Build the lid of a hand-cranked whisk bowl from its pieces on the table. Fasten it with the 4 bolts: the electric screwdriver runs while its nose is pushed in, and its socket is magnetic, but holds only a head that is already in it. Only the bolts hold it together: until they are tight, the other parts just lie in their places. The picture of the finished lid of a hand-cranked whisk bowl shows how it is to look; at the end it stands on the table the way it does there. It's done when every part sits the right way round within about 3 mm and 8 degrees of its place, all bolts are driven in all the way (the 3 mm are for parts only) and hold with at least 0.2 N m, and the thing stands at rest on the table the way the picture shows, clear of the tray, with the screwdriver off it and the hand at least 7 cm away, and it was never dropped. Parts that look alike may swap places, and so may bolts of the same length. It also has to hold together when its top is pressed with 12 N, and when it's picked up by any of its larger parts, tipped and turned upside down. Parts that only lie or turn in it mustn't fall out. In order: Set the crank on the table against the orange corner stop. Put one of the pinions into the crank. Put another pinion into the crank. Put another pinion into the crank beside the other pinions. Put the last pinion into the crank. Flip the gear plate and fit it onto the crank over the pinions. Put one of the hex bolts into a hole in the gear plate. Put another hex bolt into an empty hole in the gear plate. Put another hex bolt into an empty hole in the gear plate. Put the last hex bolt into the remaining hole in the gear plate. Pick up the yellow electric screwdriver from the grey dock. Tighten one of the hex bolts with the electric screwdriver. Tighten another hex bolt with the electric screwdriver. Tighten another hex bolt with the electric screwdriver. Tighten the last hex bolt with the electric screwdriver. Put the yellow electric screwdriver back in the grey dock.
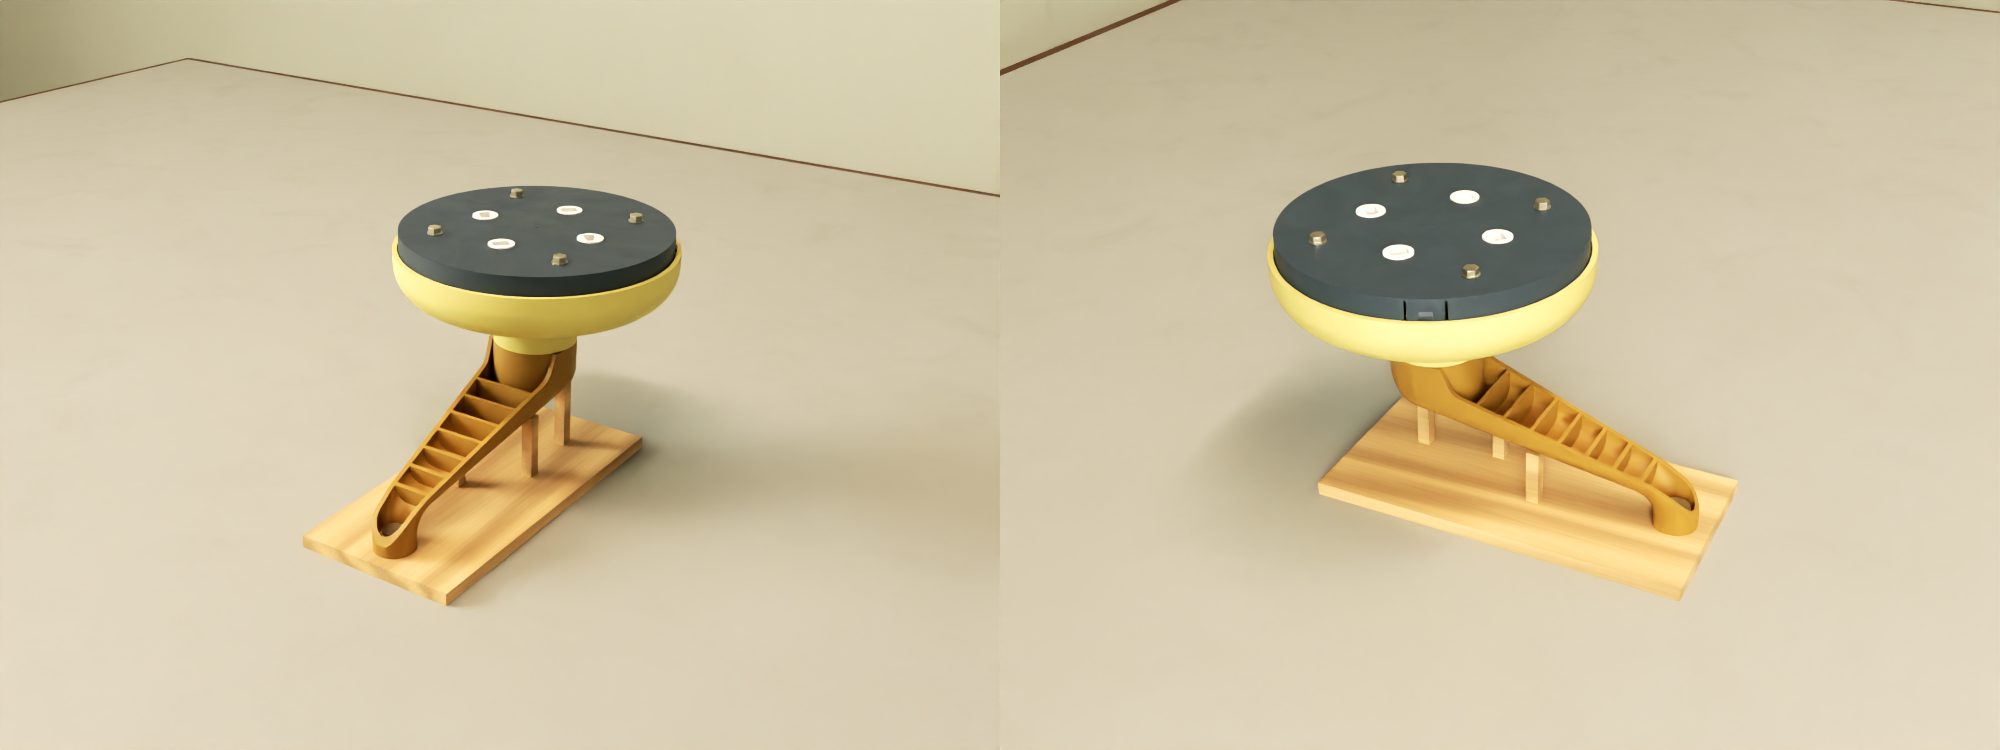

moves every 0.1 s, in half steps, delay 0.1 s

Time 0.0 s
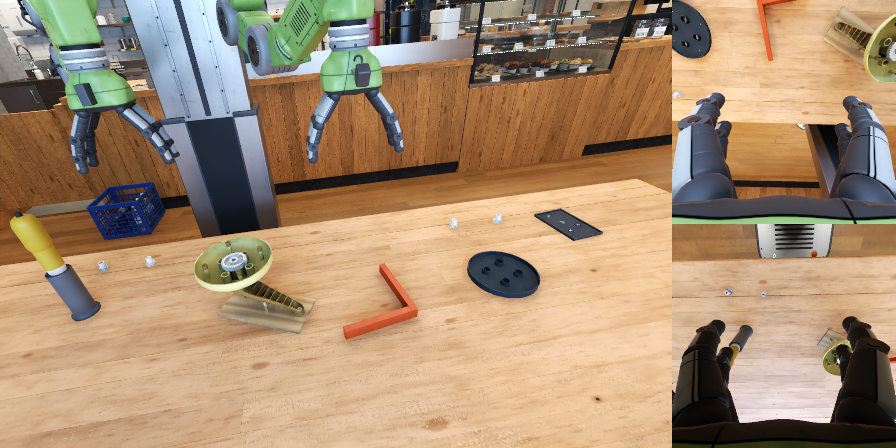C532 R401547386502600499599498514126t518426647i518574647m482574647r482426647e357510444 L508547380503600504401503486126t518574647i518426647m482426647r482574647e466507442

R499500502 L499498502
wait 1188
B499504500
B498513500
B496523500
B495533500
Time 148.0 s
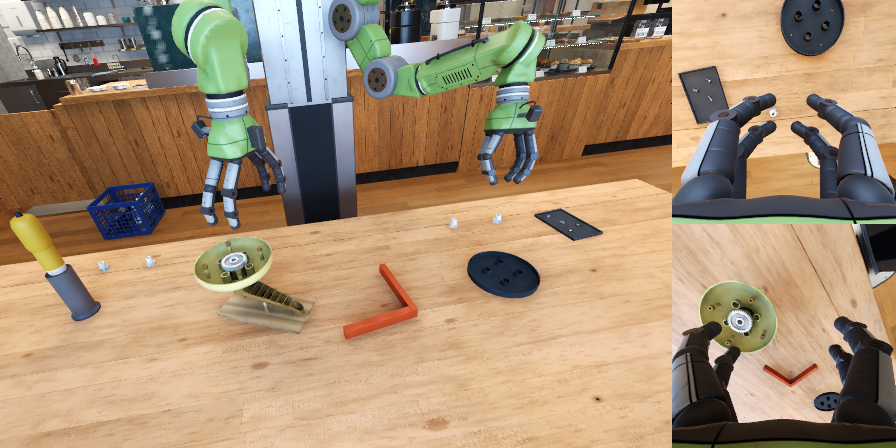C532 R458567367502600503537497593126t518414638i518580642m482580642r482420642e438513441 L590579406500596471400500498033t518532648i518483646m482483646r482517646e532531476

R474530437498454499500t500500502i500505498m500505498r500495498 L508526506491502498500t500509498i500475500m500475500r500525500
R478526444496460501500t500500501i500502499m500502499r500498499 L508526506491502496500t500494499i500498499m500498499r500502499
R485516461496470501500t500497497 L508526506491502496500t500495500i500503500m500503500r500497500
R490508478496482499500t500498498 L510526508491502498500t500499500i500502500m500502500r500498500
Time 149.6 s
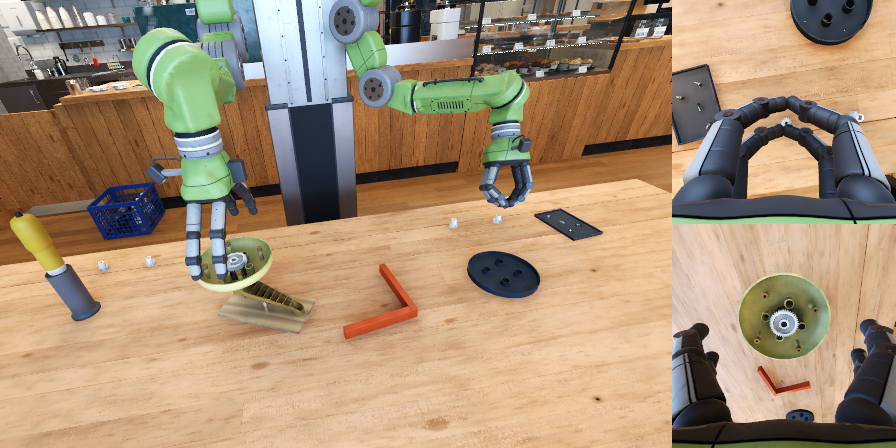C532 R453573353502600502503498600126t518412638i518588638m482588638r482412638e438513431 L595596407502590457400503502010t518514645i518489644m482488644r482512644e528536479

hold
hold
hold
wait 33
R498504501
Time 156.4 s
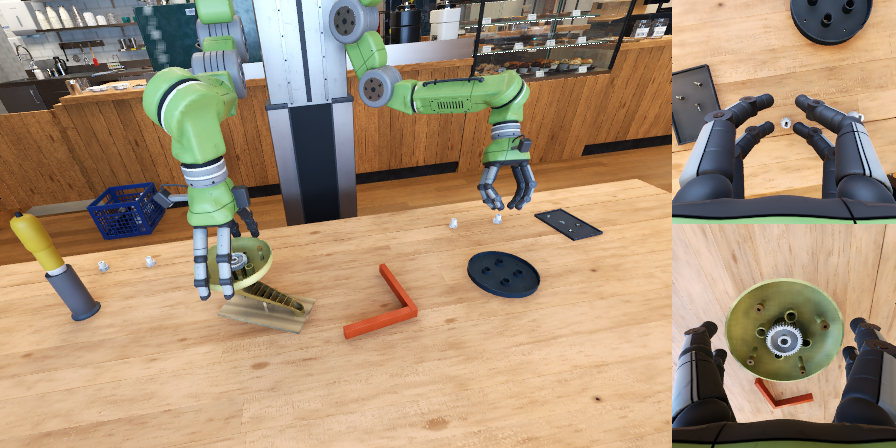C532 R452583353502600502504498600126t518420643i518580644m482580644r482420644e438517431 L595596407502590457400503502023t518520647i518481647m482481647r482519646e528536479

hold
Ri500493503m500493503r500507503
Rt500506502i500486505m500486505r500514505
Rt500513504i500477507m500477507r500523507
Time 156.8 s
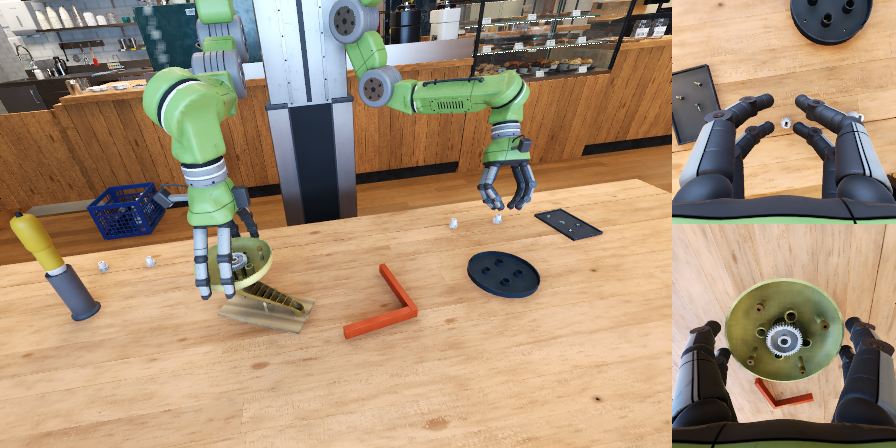C532 R452583353502600502504498600126t518422645i518574646m482574646r482425646e438517431 L595596407502590457400503502023t518520647i518481647m482481647r482519646e528536479

Rt500518506i500472506m500472506r500528506
Rt500514504i500474505m500474505r500528505
hold
Rr500528505
Rm500475504
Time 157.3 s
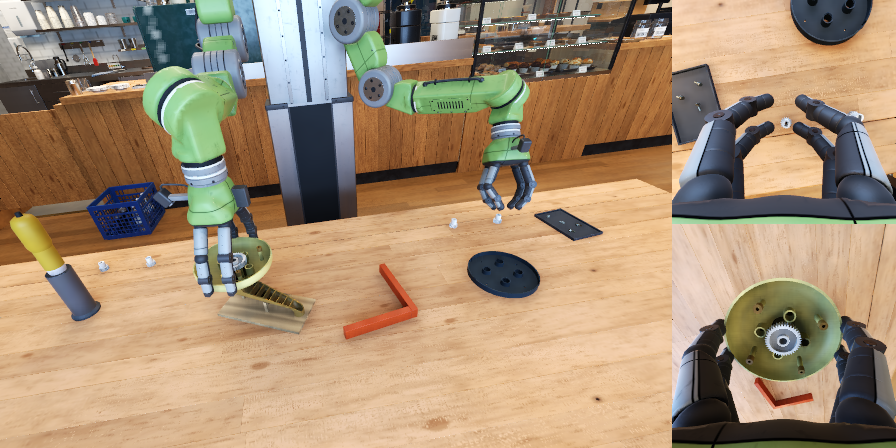C532 R452583353502600502503498600121t519430648i518568649m482568648r482430648e438517431 L595596407502590457400503502023t518520647i518481647m482481647r482519647e528536479

hold
Rr500527505
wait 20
Rr501528505
hold
hold
hold
Rm501475505r501528505
Ri501476504m501475505r501528505
Ri501476504m501475505r501528505
Rt499511503m501474505r501528505
Ri501476504r501528505
Ri501476504m501474504r501528505
Ri501476504m501474504r501528505
R499498502i501476504m501474504r501528505
R499490502i501476504m501475505r501528505
R500480500i501476504m501475505r501528505
R500466500i501476504m501475504r501528505
R508460500500496500500i501476504m501475504r501528505
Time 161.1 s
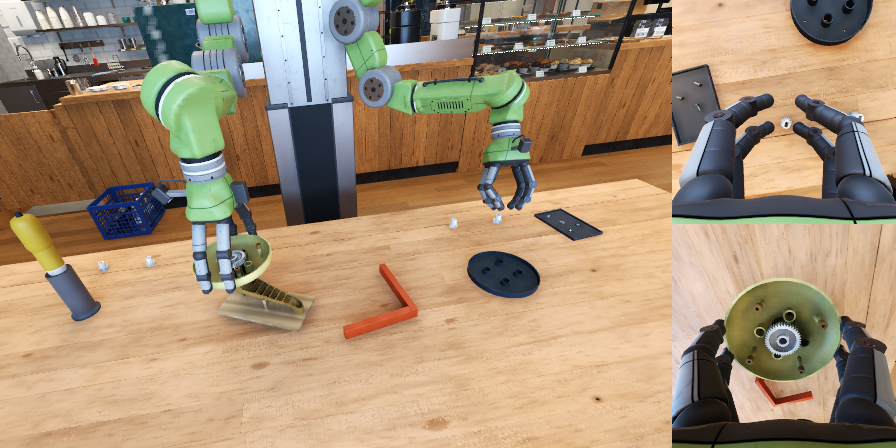C532 R452580353502600502504498600121t518430648i518567649m482568648r482430648e438517431 L595596407502590457400503502023t518520647i518481647m482481647r482519646e528536479

R531470494500486500500i501476504m501475504r501529505
R554480485500474500500i501476504m501475504r501529505
R572492482500468500500i501476504m501475504r501529505
R580494480499464498500i501476504m501475504r501529505
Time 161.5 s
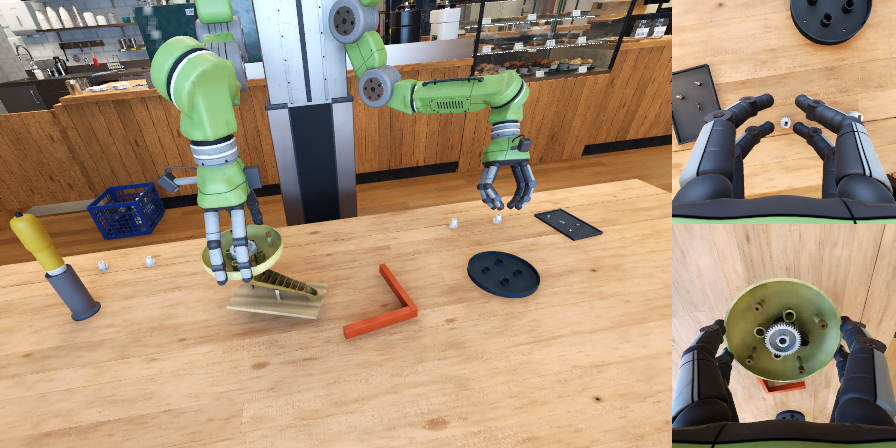C532 R460575351501600502490498599121t518430648i518567649m482568648r482430648e441514428 L595596407502590457400503502023t518520647i518481647m482481647r482519647e528536479

R582496482499462498500i501476504m501475504r501529505
R580496482499462498500i501476504m501475504r501529505
R580498480499462498500i501476504m501475504r501529505
R578498481498464499500i501476504m501475504r501529505
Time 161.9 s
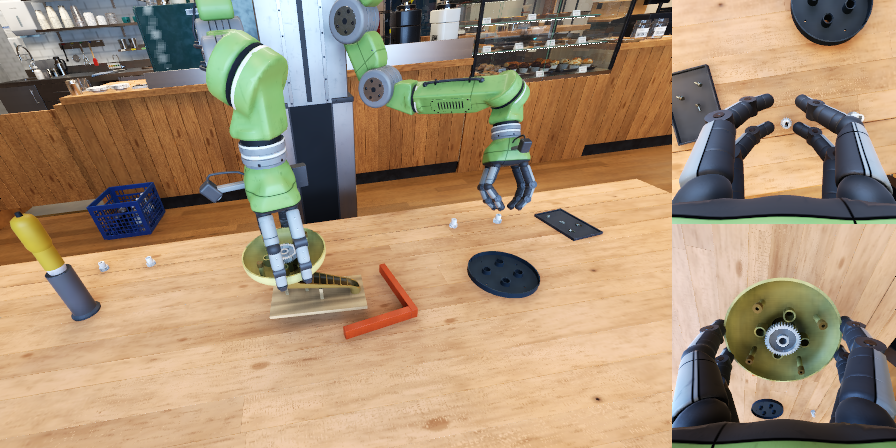C532 R481575346500600503459497591121t518430648i518567649m482568648r482430648e451510418 L595596407502590457400503502023t518520647i518481647m482481647r482519647e528536479

R566502484498470499500i501477504m501475504r501529505
R548512487499476498500i501477504m501475504r501529505
R525522493i501477504m501475504r501529505
R506528498i501477504m501475504r501529505
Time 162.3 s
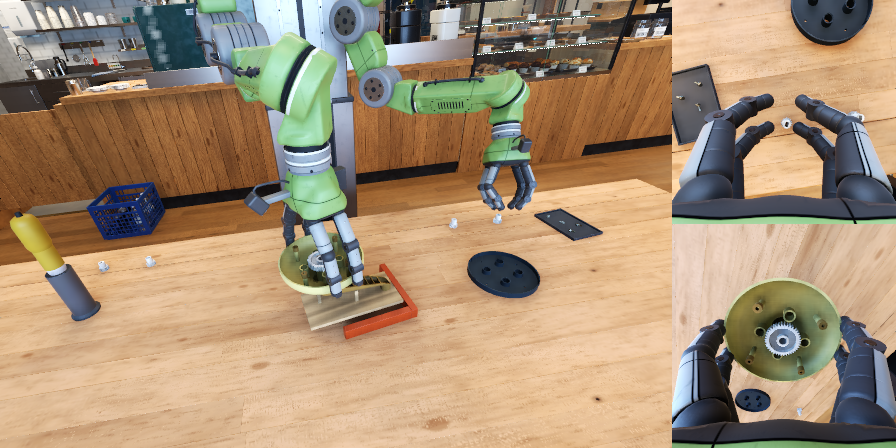C532 R492578343500600503444497583121t518430648i518567649m482568648r482430648e457507413 L595596407502590457400503502023t518520647i518481647m482481647r482519647e528536479

R497524503498500499500i501477504m501475504r501529505
R494516502i501477504m501475504r501529505
R496512501i501477504m501475504r501529505
R499506502i501477504m501475504r501529505
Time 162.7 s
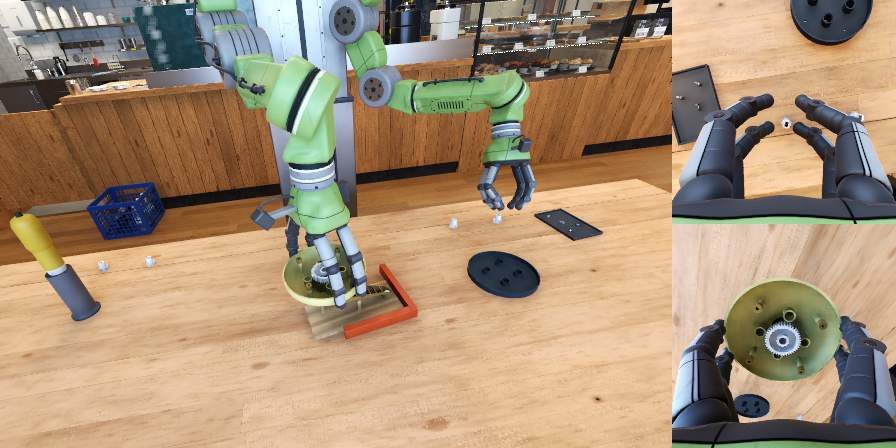C532 R492582343500600503444498583121t518430648i518567649m482568648r482430648e457509413 L595596407502590457400503502023t518520647i518481647m482481647r482519647e528536479

R499502502i501477504m501475504r501529505
Ri501477504m501475504r501529505
Ri501477504m501475504r501529505
Ri501477504m501475504r501529505
Ri501477504m501475504r501529505
Ri501477504m501475504r501529505
Ri501477504m501475504r501530505
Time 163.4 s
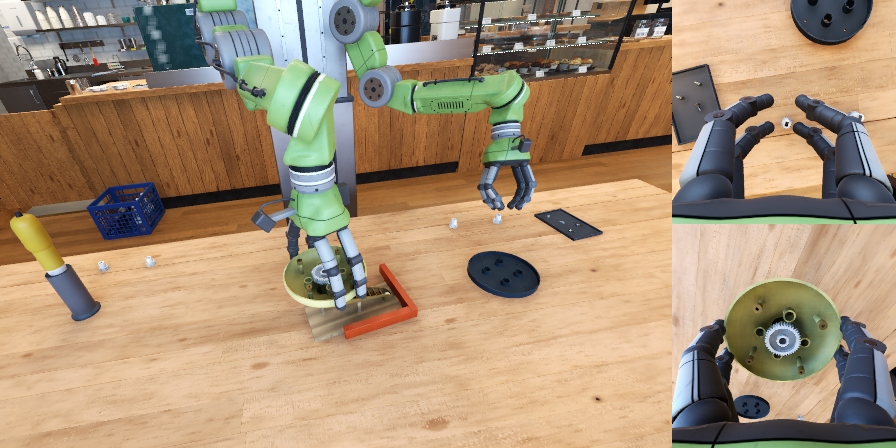C532 R492583343500600502444498583122t518429647i518567649m482568648r482430648e457510413 L595596407501590457400503502023t518520647i518481647m482481647r482519647e528536479

Ri501477504m501475504r501530505
Ri501477504m501475504r501530505
Ri501477504m501475504r501530505
Ri501477504m501475504r501530505
Ri501477504m501475504r501530505
Ri501477504m501475504r501530505
Ri501477504m501475504r501530505
R498500501t500505502i500488503m500488503r500515504
Rt500501500i500500501m500500501r500500501
Rt500499500i500501500m500501500r500499500
Rt500499500i500501500m500501500r500499500
Rt500498500i500501499m500501500r500499499
Rt500497499i500502499m500502499r500498499
Rt500491496i500511495m500510495r500491495
Rt500486492i500516491m500516491r500485491
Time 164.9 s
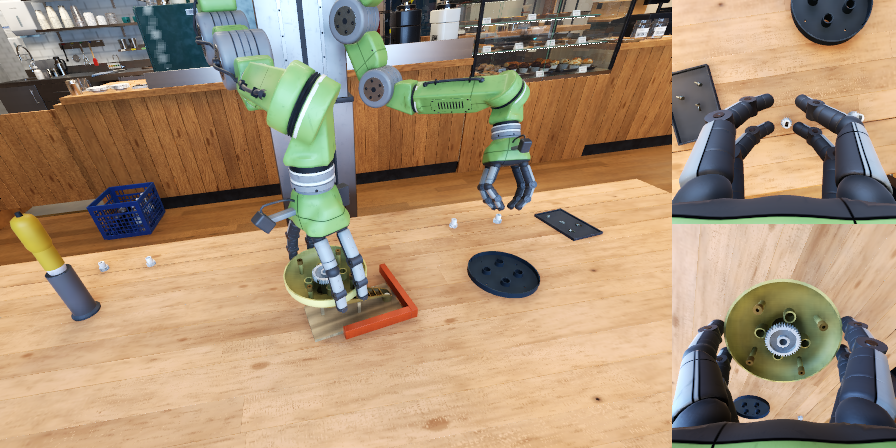C532 R492583343500600502444498583126t519426647i518570648m482572648r482427647e457510413 L595596407501590457400503502023t518520647i518481647m482481647r482519647e528536479

Rt500488492i500514491r500488492
Ri500509494
Rm500503497r500497498
R499500502
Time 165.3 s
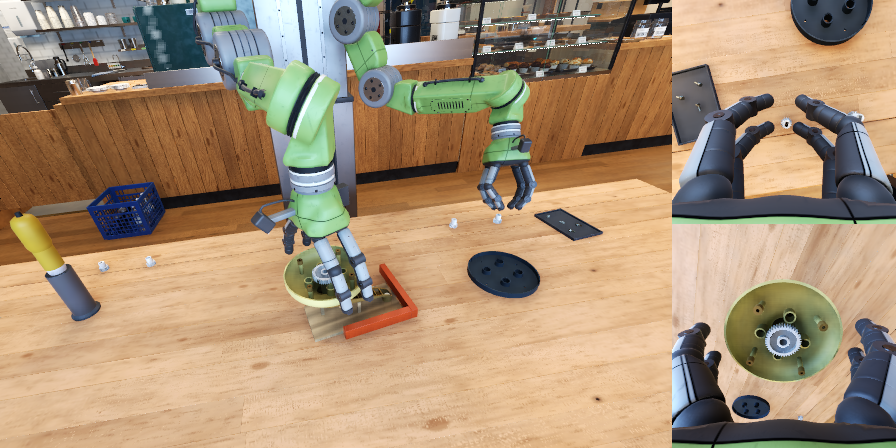C532 R492583343500600502444498583126t519412638i518586639m482587639r482413638e457510413 L595596407501590457400503502023t518520647i518481647m482481647r482519646e528536479

Rm500501499
hold
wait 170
R499494502 L498502501
R499488502 L496510501
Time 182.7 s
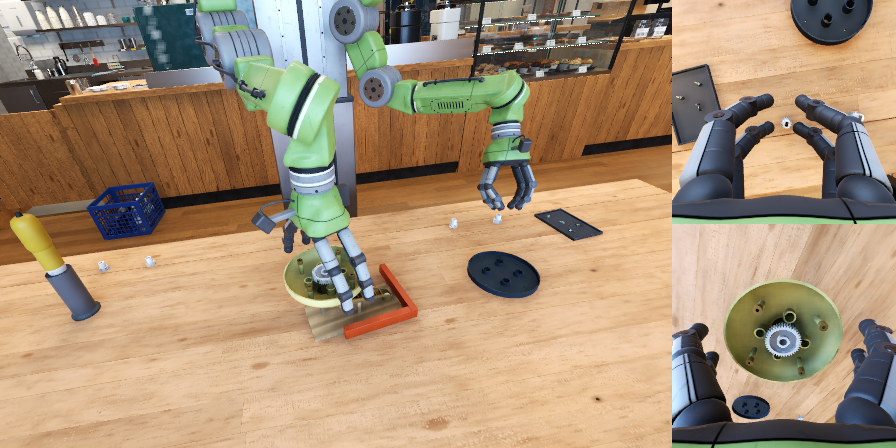C532 R492583343500600503444498583126t519412638i518587638m482588638r482412638e457510413 L595596407502590457400503502023t518520647i518481647m482481647r482519646e528536479

R498482501 L496518499
R498480501 L494522500
R499476502 L494522502
R497476503500502500500 L494518502
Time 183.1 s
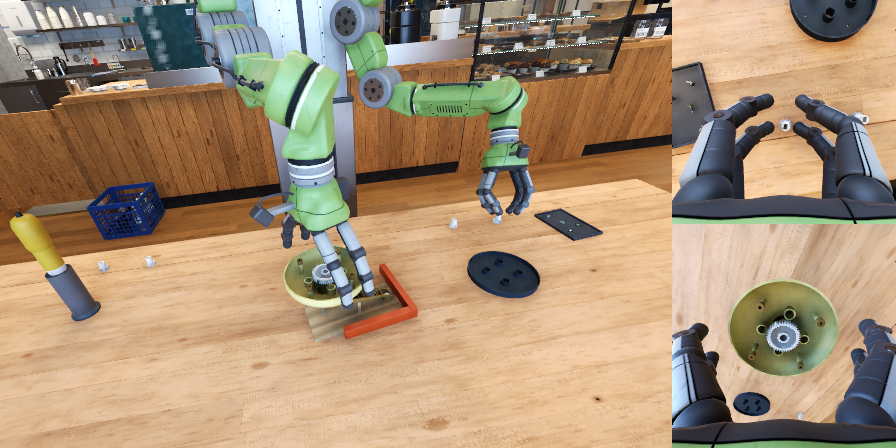C532 R492580343500600502444498583126t519412638i518587638m482588638r482412638e457509413 L595600407501590457400503502023t518520647i518481647m482481647r482519647e528537479

R488474508502510499500 L496510501
R475474513504522499500 L498502501
R457476518506538500500e478494512
R446476521508550500500 Le502500499
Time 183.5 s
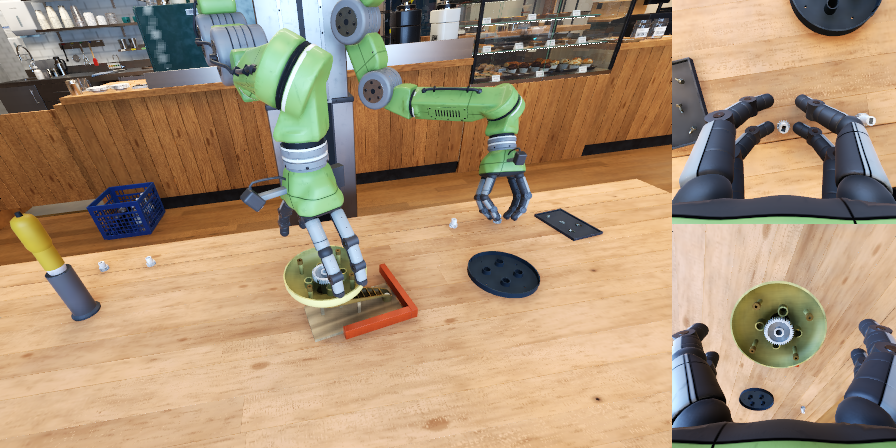C532 R490575345501600503451497587126t519412638i518587638m482588638r482412638e455508415 L594602407501590457400503502023t518520647i518481647m482481647r482519647e528537479

R441480526508556500500
R439484529510556499500t500501501m500499501r500501501
R439486527510556499500
R439490527511558501500t500502501i500499501m500498501r500502501
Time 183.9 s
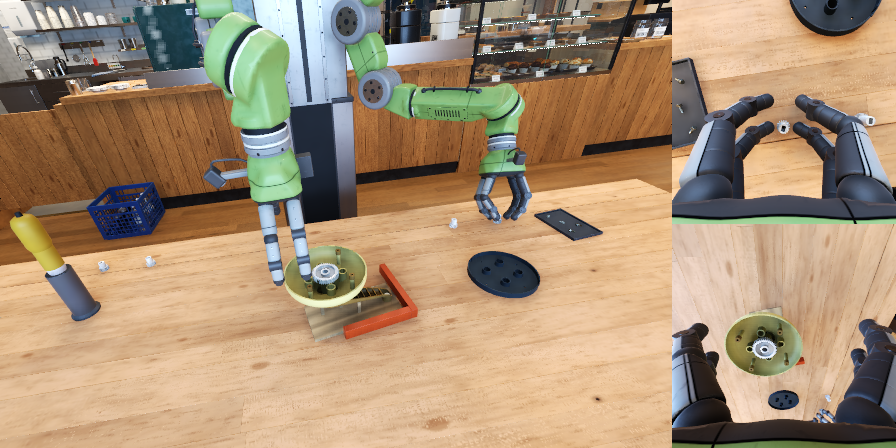C532 R476570350505599509494491599126t519412638i518587638m482588638r482412638e447510421 L594602407501590457400503502023t518520647i518481647m482481647r482519647e528537479

R439494529511558501500
R439498527511556501500t500502501m500498501r500502501e472502518
R439506527511556501500t500503501i500496502m500497502r500504502
R439512529511556501500t500507504i500489505m500489505r500511505
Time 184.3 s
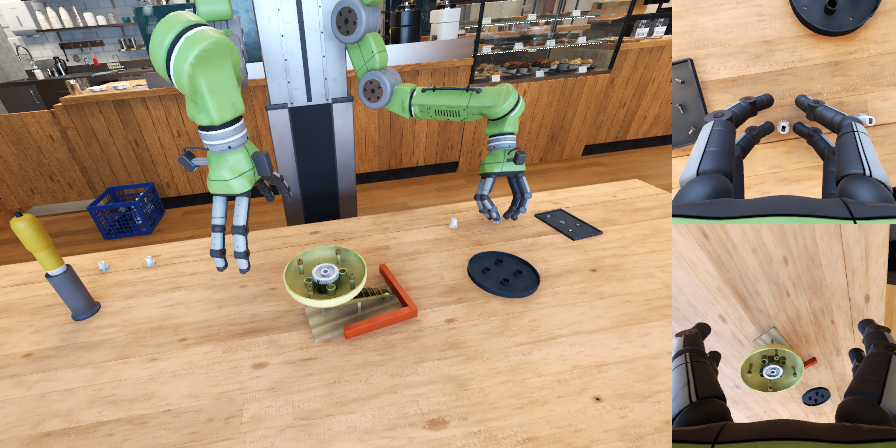C532 R464569355509599512531485594126t519414639i518587639m482586639r482414639e442511425 L594602407501590457400503502023t518520647i518481647m482481647r482519647e528537479

R442522530513556503500t500514506i500479508m500479508r500521508
R441526528513556503500t500519507i500470509m500470509r500530509
R439532527513556503500t500499501i500503500m500504500r500496500
R439534527511554501500t500495499i500510498m500510498r500490498
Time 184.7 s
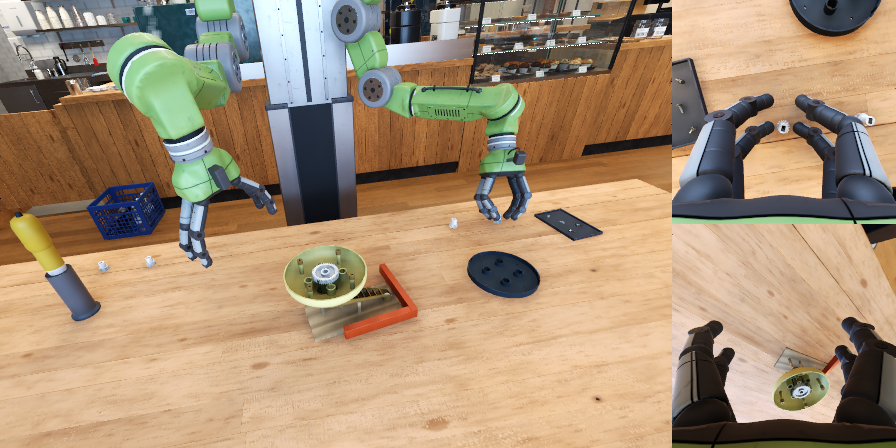C532 R449574362515597516571478567116t519431646i518563648m482562648r482438648e435516430 L594602407501590457400503502023t518520647i518481647m482481647r482519647e528536479

R441532526511554501500t500488496i500518494m500518494r500481494
R441530528513556503500t500499500i500503499m500503499r500497499
R440530531515556502500t500497499i500504498m500504498r500496498
R439528529515554502500t500503501i500498501m500499501r500502501
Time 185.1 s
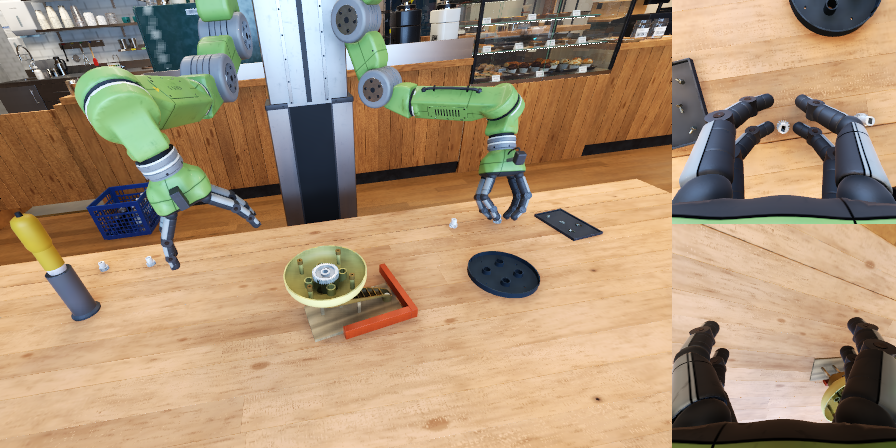C532 R436582368522596518592474529126t519421644i518578644m482578644r482422644e430520435 L594602407501590457400503502023t518520647i518481647m482481647r482519647e528536479

R439524527513554503500t500499499i500502499m500502499r500498499
R439522527514554505500t500501500i500500501m500500501r500500501
R439518529516554504500m500500501r500499500
R439514529517554502500t500501501i500499500m500498501r500502501
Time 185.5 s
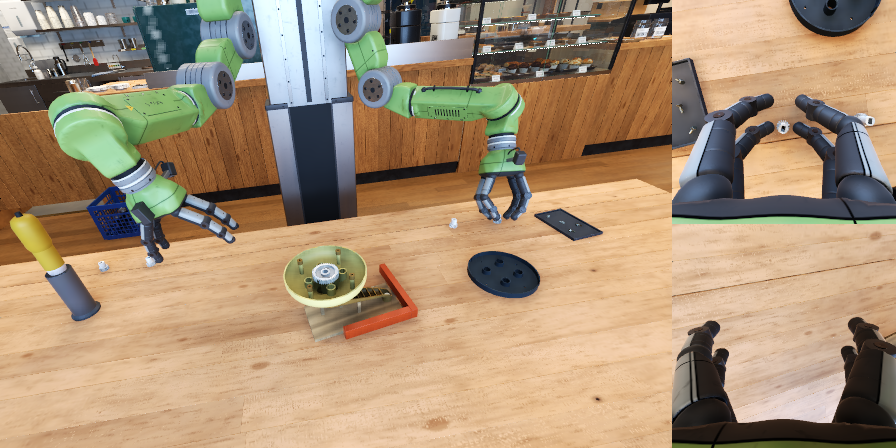C532 R422587375528594518596475486126t519421644i518579644m482579644r482421644e426523438 L594602407501590457400503502023t518520647i518481647m482481647r482519647e528536479

R439512527517554502500t500501501i500498501
R439512529517554502500t500501501i500498501m500498501r500502501
R439510529517554502500t500502501i500496502m500495502r500505502
R440508531517554502500t500506502i500489504m500488504r500511504
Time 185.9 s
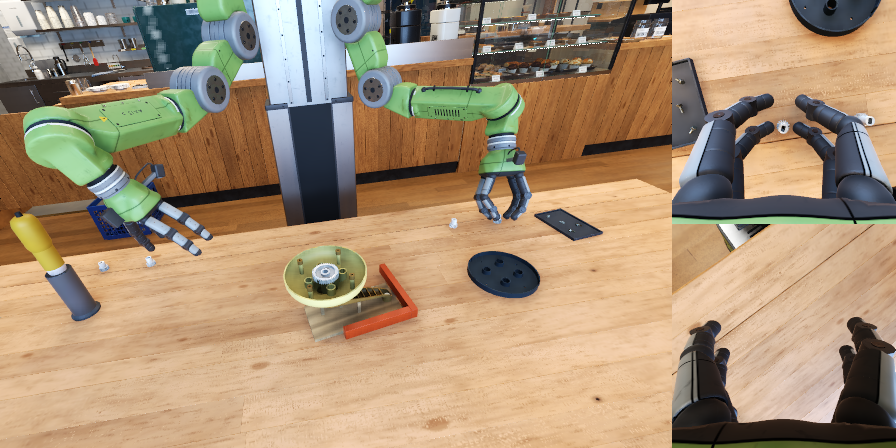C532 R411590380534593517584479450126t519422645i518578645m482577645r482423645e422524438 L594602407501590457400503502023t518520647i518481647m482481647r482519647e528536479

R440508531519552503500t500512504i500481506m500480506r500519506
R440510531519552501500t500500501i500501500m500502500r500499500
R441510528519552501500t500497500i500506498
R441510528521552501500e470496498
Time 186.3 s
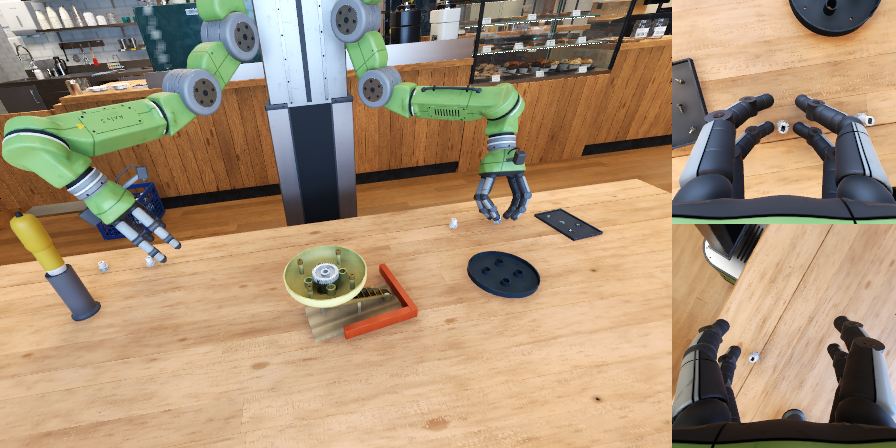C532 R396592388541590514553489416123t519428648i518568649m482567649r482433649e415526439 L594602407501590457400503502023t518520647i518481647m482481647r482519647e528536479

R456516522515540500500m500504498 Le500506500
R476522513507522502500
R491518506502508501500i500501500
hold
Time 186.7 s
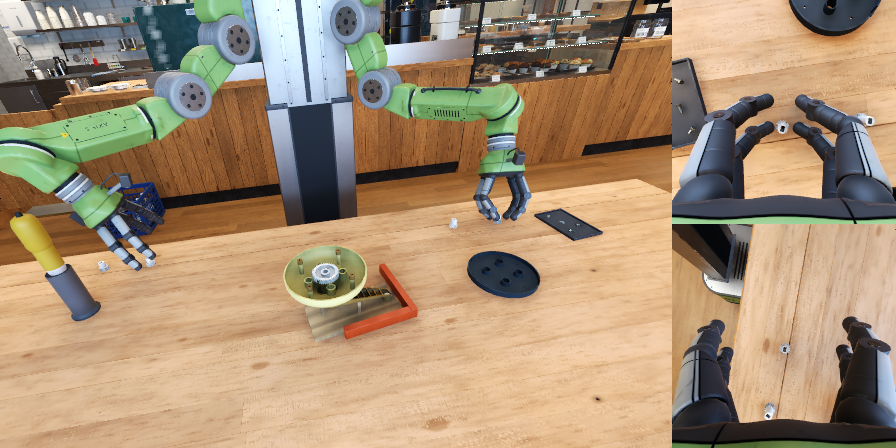C532 R389596392544589512530498405126t519425647i518574647m482574647r482426647e412527439 L594602407502590457400503502023t518520647i518481647m482481647r482519647e528537479

hold
hold
hold
hold
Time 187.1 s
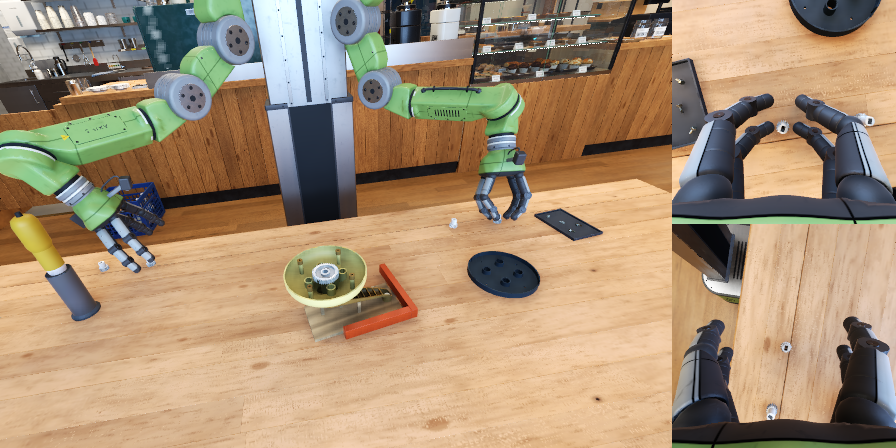C532 R389596392544589512530498405126t519425647i518574647m482574646r482426647e412527439 L594602407502590457400503502023t518520647i518481647m482481647r482519647e528537479

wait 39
Lt500497500i500502500m500502500r500498500
Lt500496499i500505499m500504499r500496499
L503500503t500494498i500508498m500507498r500493498
Lt500494498i500509497m500508497r500492497
Lm500507498r500493498
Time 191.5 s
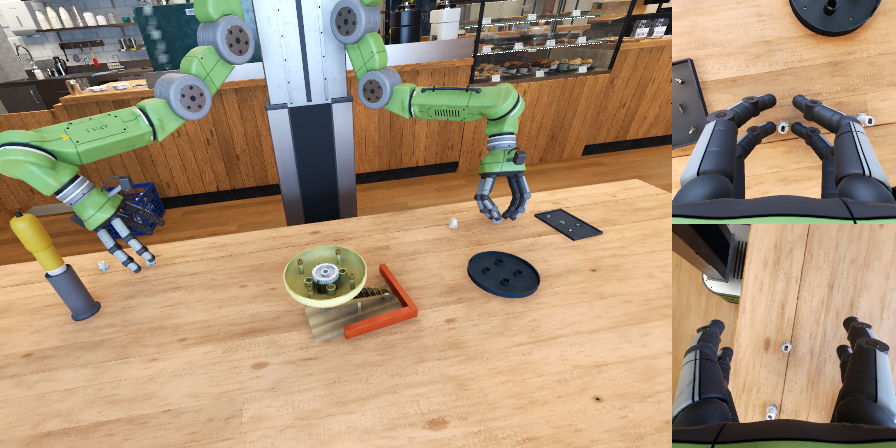C532 R389596392544589512530498405126t519425647i518574647m482574646r482426647e412527439 L594602407502590457400503502013t518515646i518486645m482485645r482515645e528537479

Li500504499m500505499r500495499
Lt500498500i500503500
Li500502500m500505499r500495499
hold
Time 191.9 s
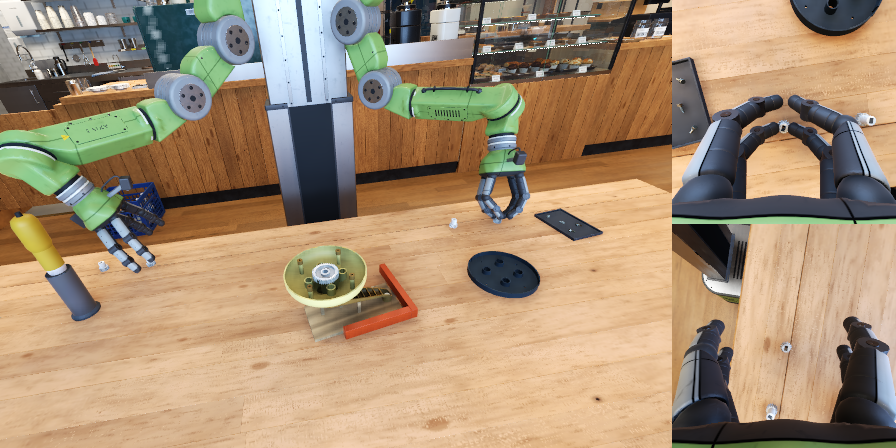C532 R389596392544589512530498405126t519425647i518574647m482574646r482426647e412527439 L594602407502590457400503502003t518511645i518492644m482488645r482512645e528537479

hold
Lt500501500i500498500m500503499r500497499
Lt500500499i500499500m500504499r500496499
Li500500499
Lt500499500i500501500m500505498r500495498
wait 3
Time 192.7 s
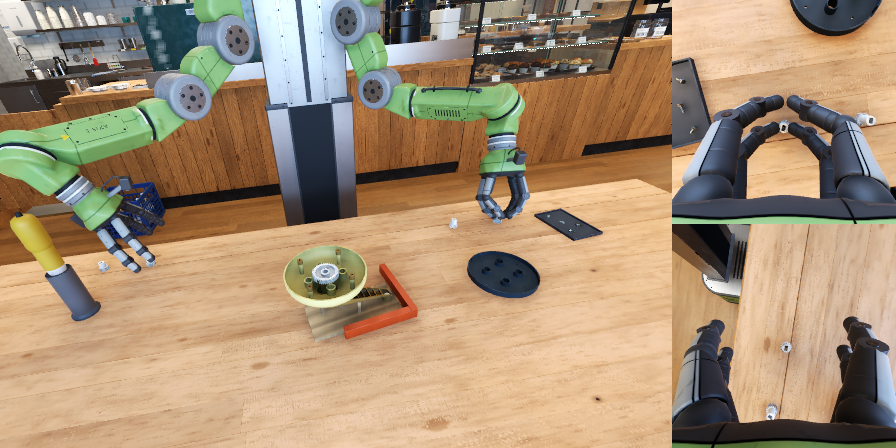C532 R389596392544589512530498405126t519426647i518574647m482574646r482426647e412527439 L594602407502590457400503502002t518510645i518492644m482488645r482512645e528537479

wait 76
Rt500501500
hold
hold
hold
hold
hold
hold
hold
hold
hold
hold
hold
Rt500501500i500498500m500498500r500501500
Rt500505500i500495500m500495500r500505500 L501494502
Rt500506500i500493500m500493500r500506500 L499488502
Rt500510500i500490500m500490500r500510500 L499484502
Rt500505501i500492502m500492502r500507502 L501482502
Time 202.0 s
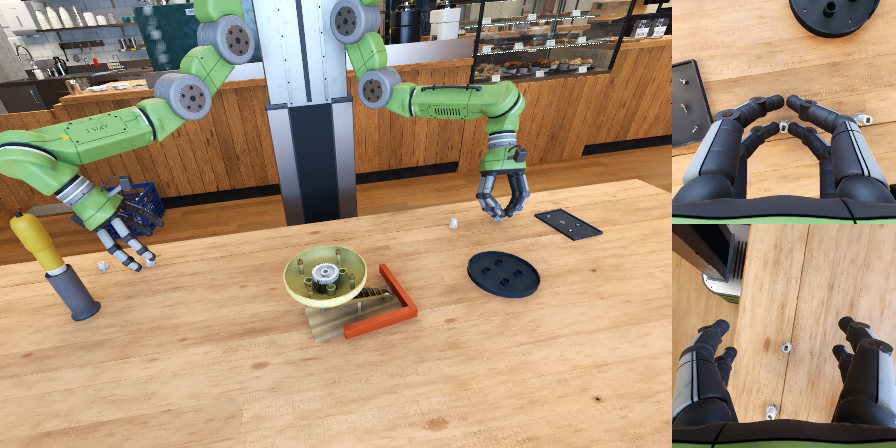C532 R389596392544589512530498405116t519434647i518566647m482566647r482434647e412527439 L594600407502590457400503502002t518510645i518492644m482488645r482512645e528537479

Rt500515503i500476504m500476504r500524504 L501478502
Rt500524502i500463501m500463501r500537501 L498476501
Rt500528500i500458497m500458497r500543497 L487476483500502500500
Rt500529496i500460490m500460490r500541490 L474476464
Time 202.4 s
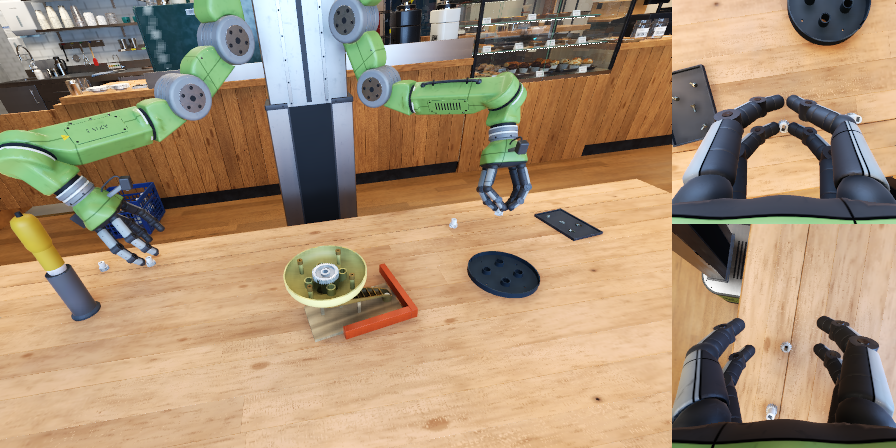C532 R389596392544589512530498405068t519453650i518538650m482538650r482462650e412527439 L594596406502590457400503502002t518510645i518492644m482488645r482512645e528536479

Rt500533489i500465483m500465483r500535483 L459478443502504501500
Ri500478487m500478487r500522487 L448480425
Rt500496502i500517506m500517506r500482506 L442480418500504500500
Rt500489506i500523511m500518508r500482508 L439480421500504500500
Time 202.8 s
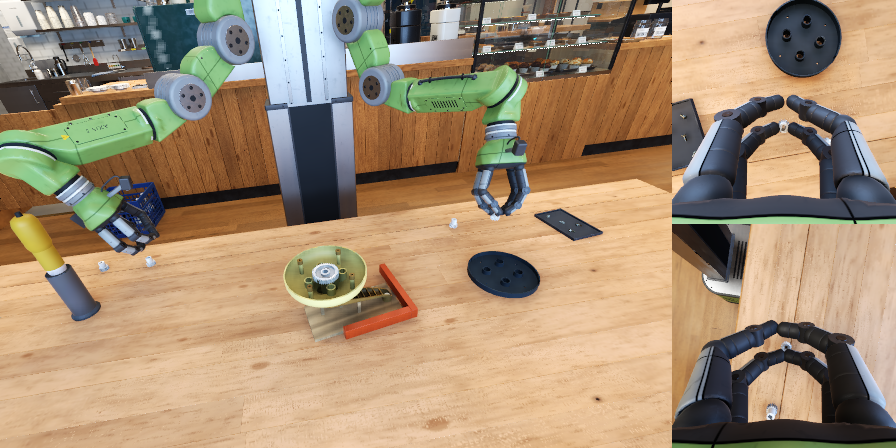C532 R389596392544589512530498405000t518488640i518501635m482506638r482494638e412527439 L584592392501591458400503505002t518510645i518492644m482488645r482512645e529535478

Rt500488505i500523509m500519507r500481507 L438480424501504502500
Rt500500501i500503502m500503502r500498502 L434480425501504502500
Rt500503500i500497500m500498500r500503500 L432480425500504500500
Rt500513496i500481494m500482494r500519494 L428478426500504500500
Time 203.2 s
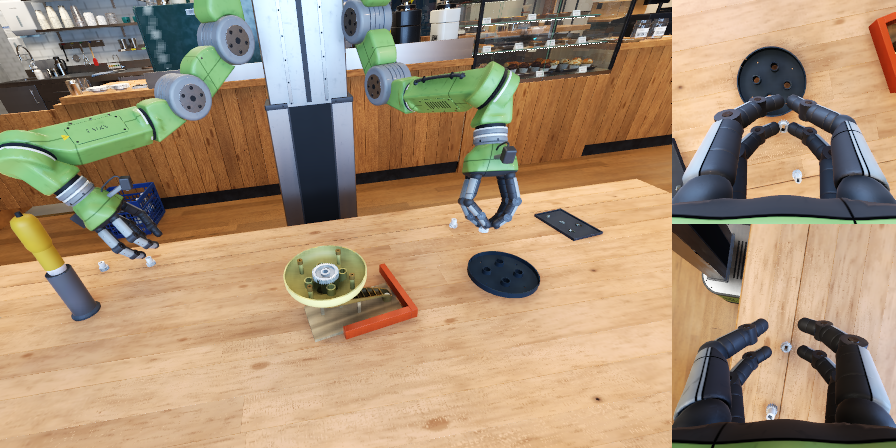C532 R389596392544589512530498405030t519476647i518522646m482523646r482477647e412527439 L570588375500591459400503508002t518510645i518492644m482488645r482512645e533534474

Rt500524490i500467484m500467485r500533484 L427472431499504502500
Rt500527487i500464479m500463480r500537479 L429466437499504502500
Rt500492504i500514506m500512506r500487506 L428460443500504500500
Rt500489505r500485506 L425456446500504500500
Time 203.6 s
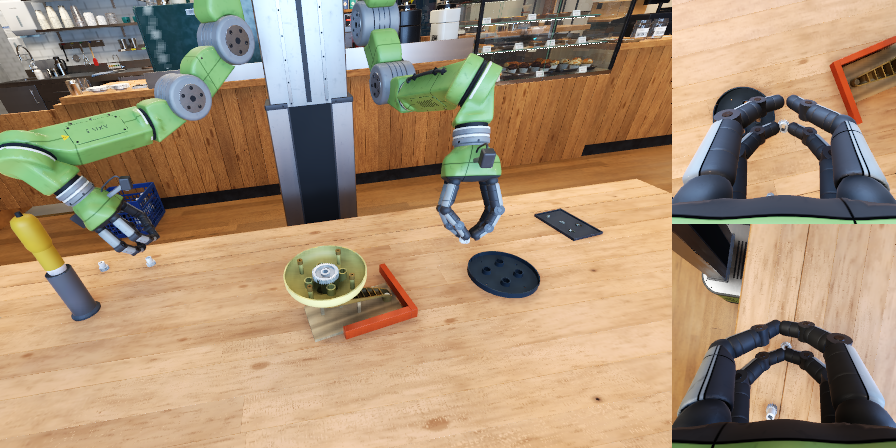C532 R389596392544589512530498405000t519491642i518503640m482506641r482494641e412527439 L552580359499592460401504510002t518510645i518492644m482488645r482512645e534532463

Ri500517507 L424454448498504501500
Rm500507502 L423454453498504501500
L419462456499504502500
L418472456501504502500e483490453
